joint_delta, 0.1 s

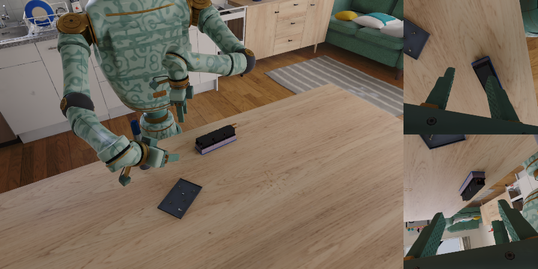R joints 64 16 -39 49 142 -137 -45, 521 -112 965, -44 64 -64, -83 -56 0, 75. L joints 69 14 -72 111 122 -140 19, 369 15 974, 0 1 -100, -83 56 1, 45. Torso joints 356. Base. Camera 1122 -249 1517, -71 32 -63, 44 90 -5

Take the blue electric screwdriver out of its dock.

R500500500499500500499500 L547426489432521510433500 B500500500
